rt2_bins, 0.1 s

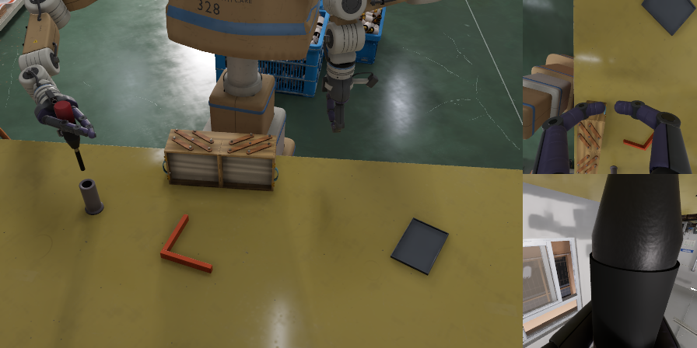R 628 -192 1060, 64 77 -1, -77 64 2, 0, tips 0 24 142, 0 31 157. L 370 330 1002, 0 0 -100, 94 34 0, 12, tips 0 14 130, 0 -14 131. Base. Camera 1350 396 1781, -69 -17 -70, -25 97 1

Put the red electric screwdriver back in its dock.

0 128 128 125 128 128 128 255 128 128 128 128 128 128 128 128 128 128 128 128 231 128 128 128 128 128 128 128 128 128
